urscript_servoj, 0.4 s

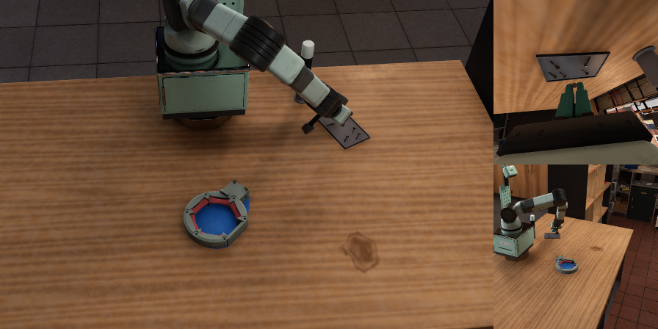R joints -19 67 42 116 6 8 -95, 146 400 76, -45 45 -77, -76 -64 7, 8. Camera 1486 -98 1429, -65 11 -75, 12 99 4
servoj([-0.3259, 1.1630, 0.7410, 2.0204, 0.1096, 0.1483, -1.6516])
rq_move(233)

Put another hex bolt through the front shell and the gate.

servoj([-0.4181, 0.9308, 0.5031, 2.0404, 0.1468, 0.2905, -1.4835])
rq_move(254)
